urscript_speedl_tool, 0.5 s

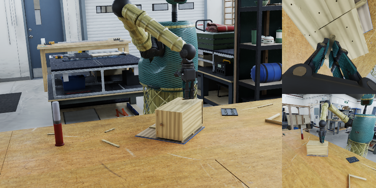R 234 429 1776, 0 100 0, -23 0 97, 12. Base. Camera 626, -1 22 97, 100 5 0

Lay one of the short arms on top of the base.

speedl(in_tool([-0.001, -0.001, 0.011, 0.00, 0.00, 0.00]), a=5)
rq_move(255)
set_base([0.000, 0.000, 0.000])
